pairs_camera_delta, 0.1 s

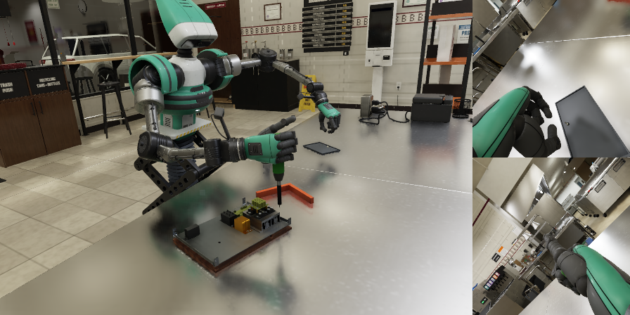R 156 -61 885, 87 -25 42, 46 15 -87, 0, tips 65 95 80, 22 42 74, 5 40 74, -11 39 73, -29 45 75. L 413 -109 1530, 6 94 32, -48 -25 84, 4, tips 17 -34 106, 18 -61 108, 7 -43 74, -10 -40 66, -21 -39 59. Base. Camera 484, -6 -94 -32

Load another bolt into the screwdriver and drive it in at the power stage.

R: position x=+0 y=-1 z=+0 rotation rx=-0.2 ry=-0.1 rz=+0.2 thumb thumb_x=-1 thumb_y=+0 thumb_z=+0 index index_x=+0 index_y=+1 index_z=-4 middle middle_x=+0 middle_y=+2 middle_z=-4 ring ring_x=+0 ring_y=+1 ring_z=-3 little little_x=+0 little_y=+0 little_z=-1 | L: position x=+0 y=+0 z=+0 grip=-1 thumb thumb_x=+0 thumb_y=+0 thumb_z=+0 index index_x=-1 index_y=+0 index_z=+0 middle middle_x=+0 middle_y=+0 middle_z=+0 ring ring_x=+0 ring_y=+0 ring_z=-1 little little_x=+0 little_y=+0 little_z=+0 | base forward=+0 left=+0 turn_left=+0.0
